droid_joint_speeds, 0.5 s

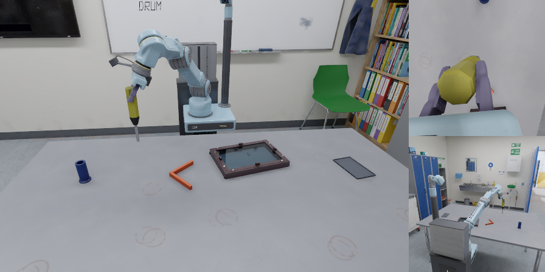R joints 24 48 12 31 -68 104 -154, 679 -315 1119, 10 -48 -87, -98 -20 0, 34. Torso joints 431. Base. Camera 1554 -145 1414, -87 10 -48, 11 99 0

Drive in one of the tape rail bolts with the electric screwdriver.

[0.00, 0.01, 0.00, -0.01, 0.00, 0.00, -0.01, 0.66, 0.000, 0.004, 0.233, 0.000]
